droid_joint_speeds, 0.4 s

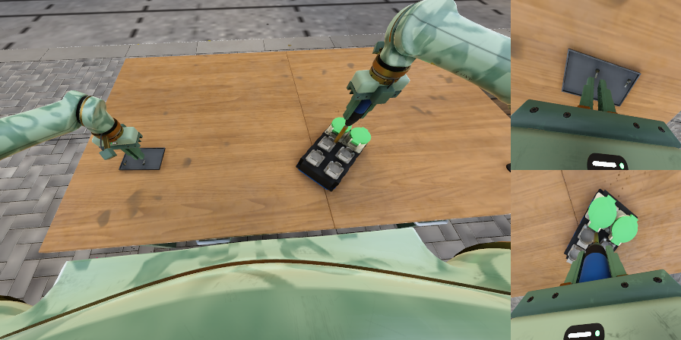R joints 83 61 -74 105 120 -114 80, 484 -327 196, 3 0 -100, 0 -100 0, 36. L joints 79 58 -93 85 -122 82 -173, 500 381 45, 0 -1 -100, -2 100 -1, 9. Torso joints 306. Base. Camera 142 -6 561, 45 -4 -89, -9 -100 0

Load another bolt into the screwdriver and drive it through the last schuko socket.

[-0.07, -0.01, 0.01, -0.03, -0.07, 0.07, -0.06, 0.76, 0.00, -0.01, 0.00, -0.01, 0.00, 0.00, 0.00, 0.91, 0.000, 0.000, 0.000, 0.000]
